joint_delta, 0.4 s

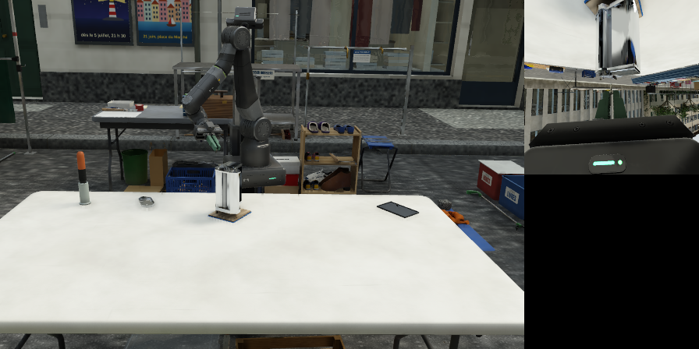R joints 64 23 107 75 66 51, 379 -246 1023, 86 24 -44, -30 95 -7, 6. Torso joints 445. Base. Camera 2240 -551 1518, -92 25 -31, 25 97 2

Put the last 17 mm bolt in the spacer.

R489512509531477498494 B500500500
